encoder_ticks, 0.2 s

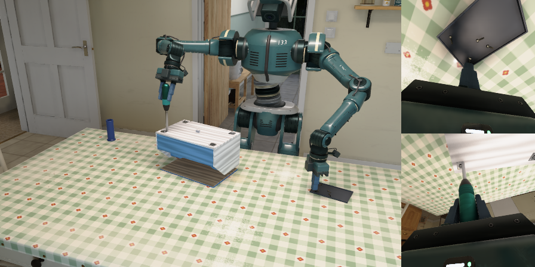R joints 97 70 -92 107 -106 75 -133, 514 -363 341, 44 -7 -89, 15 99 0, 34. L joints 65 39 -98 68 -101 61 149, 508 280 28, 0 0 -100, 90 44 0, 0. Torso joints 477. Base. Camera 1869 270 757, -88 -31 -36, -33 94 0
3153,2848,999,3270,847,2906,540,34,2790,2488,933,2822,903,2748,3747,0,477,0,0,2048

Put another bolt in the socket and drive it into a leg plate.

3149,2848,996,3269,845,2901,545,1,2790,2487,933,2821,904,2748,3747,0,477,0,0,2048
